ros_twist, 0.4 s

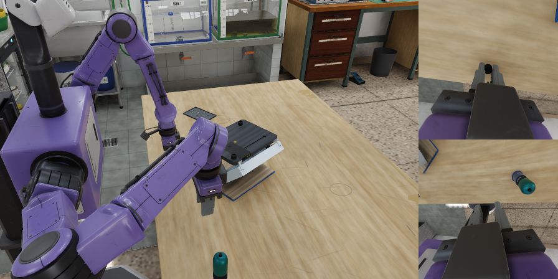R 400 -269 260, 0 16 -99, 8 -98 -16, 30. L 357 234 41, 0 -2 -100, 1 -100 2, 18. Base. Camera 292 -844 827, 17 82 -55, 98 -22 -1

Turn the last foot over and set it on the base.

right_twist: {linear: {x: -0.010, y: 0.173, z: -0.005}, angular: {x: 0.97, y: -0.23, z: 0.44}}
right_gripper: {position: 0.030}
left_twist: {linear: {x: 0.019, y: -0.147, z: 0.145}, angular: {x: -0.78, y: 0.11, z: 0.51}}
left_gripper: {position: 0.012}
cmd_vel: {linear: {x: 0.000, y: 0.000}, angular: {z: 0.000}}
